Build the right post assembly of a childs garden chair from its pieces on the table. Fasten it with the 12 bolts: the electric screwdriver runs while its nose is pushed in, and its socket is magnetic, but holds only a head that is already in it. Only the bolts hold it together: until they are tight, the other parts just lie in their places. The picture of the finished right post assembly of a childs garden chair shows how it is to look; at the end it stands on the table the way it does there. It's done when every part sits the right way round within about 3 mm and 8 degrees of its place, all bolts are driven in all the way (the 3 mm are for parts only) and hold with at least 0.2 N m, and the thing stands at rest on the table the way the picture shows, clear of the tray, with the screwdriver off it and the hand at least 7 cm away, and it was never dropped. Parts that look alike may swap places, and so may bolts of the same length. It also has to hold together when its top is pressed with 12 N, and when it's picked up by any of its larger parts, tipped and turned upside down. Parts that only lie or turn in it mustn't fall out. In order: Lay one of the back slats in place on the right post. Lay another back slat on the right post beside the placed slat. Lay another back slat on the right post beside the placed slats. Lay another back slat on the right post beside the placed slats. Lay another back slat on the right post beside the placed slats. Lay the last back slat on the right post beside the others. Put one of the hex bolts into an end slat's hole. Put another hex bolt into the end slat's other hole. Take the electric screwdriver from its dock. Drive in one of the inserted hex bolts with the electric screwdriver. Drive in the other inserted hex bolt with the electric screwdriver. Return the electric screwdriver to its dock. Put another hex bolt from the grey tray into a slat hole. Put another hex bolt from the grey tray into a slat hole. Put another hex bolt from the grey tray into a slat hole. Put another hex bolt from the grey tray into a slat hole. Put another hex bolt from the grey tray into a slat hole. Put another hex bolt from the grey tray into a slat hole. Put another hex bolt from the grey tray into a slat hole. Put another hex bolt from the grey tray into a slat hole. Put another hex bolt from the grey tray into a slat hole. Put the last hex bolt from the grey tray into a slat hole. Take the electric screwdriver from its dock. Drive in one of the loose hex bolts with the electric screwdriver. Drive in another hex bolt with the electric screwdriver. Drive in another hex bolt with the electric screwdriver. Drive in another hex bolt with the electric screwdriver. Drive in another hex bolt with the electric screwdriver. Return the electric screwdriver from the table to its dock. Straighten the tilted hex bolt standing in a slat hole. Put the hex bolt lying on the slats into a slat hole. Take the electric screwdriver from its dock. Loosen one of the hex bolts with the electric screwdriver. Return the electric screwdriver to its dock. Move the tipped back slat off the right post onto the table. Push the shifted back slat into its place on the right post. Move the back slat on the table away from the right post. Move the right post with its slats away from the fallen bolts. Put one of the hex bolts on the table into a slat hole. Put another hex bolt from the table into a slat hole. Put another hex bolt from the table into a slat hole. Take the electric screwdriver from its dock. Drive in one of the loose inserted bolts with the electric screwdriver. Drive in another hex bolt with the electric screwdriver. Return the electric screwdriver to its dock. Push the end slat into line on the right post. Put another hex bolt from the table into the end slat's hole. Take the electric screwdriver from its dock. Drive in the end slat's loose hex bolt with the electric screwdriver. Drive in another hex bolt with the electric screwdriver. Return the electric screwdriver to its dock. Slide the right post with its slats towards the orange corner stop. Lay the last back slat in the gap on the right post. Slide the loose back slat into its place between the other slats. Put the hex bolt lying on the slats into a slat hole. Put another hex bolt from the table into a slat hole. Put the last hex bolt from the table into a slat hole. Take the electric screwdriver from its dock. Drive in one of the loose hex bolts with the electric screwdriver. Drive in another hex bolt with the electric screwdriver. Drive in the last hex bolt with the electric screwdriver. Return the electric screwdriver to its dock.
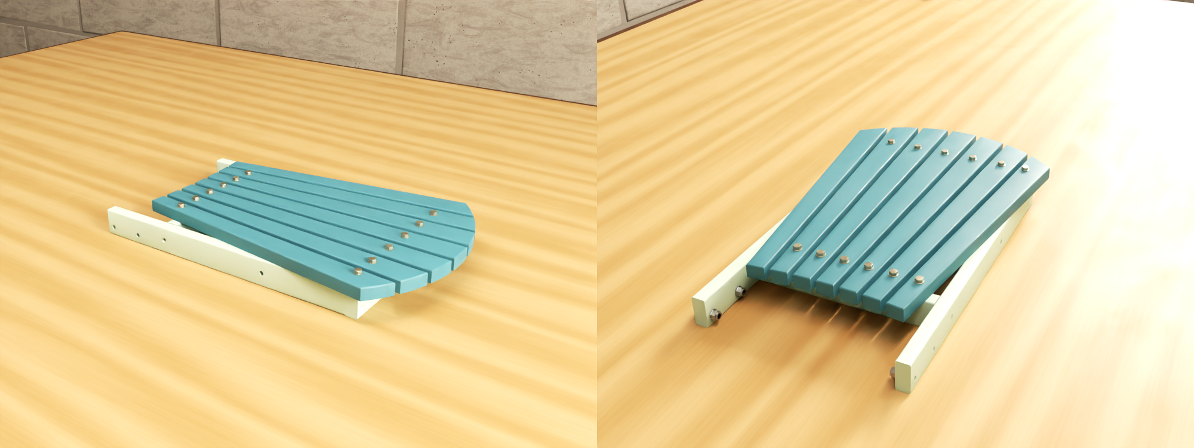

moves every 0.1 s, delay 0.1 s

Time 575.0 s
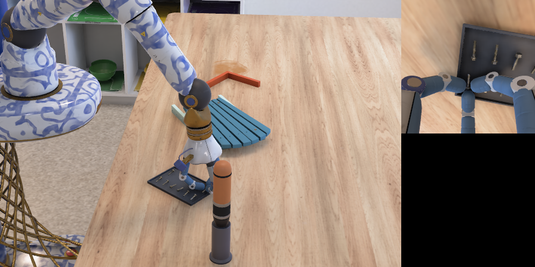C529 R504726588512599497455508589009t500488633i511506633m489506633e446602606

hold
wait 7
Rt500499500
hold
hold
hold
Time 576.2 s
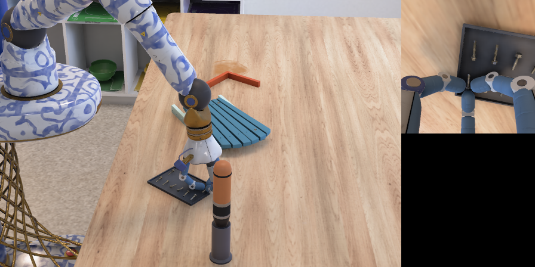C529 R504726588512599497456508589009t500487632i511506633m489506633e446602606

hold
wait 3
Rt500500501
hold
hold
hold
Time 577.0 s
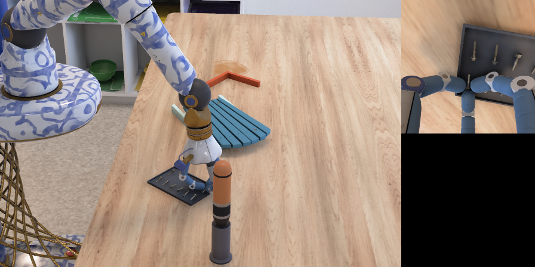C529 R504726588512599497456508589009t500487633i511506633m489506633e446602606

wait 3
R499500500
hold
R499500499
R499500499499500500500
Rt500505500i496498500m504498500
R500501500i496497500m504497500
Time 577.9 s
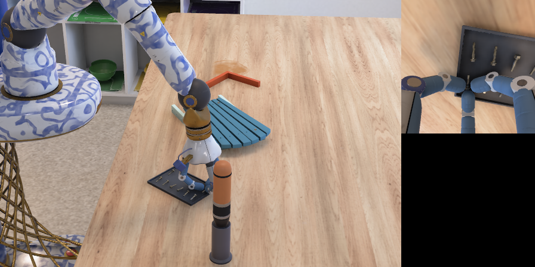C529 R504726588512599497455508589009t500487633i511506633m489506633e446602606

Rt500506500i496497500m505497500
R500500500t500505500i496497500m505497500
Rt500501498i498499498m502499498
Rt500503496i495498495m505497495
Ri495497495
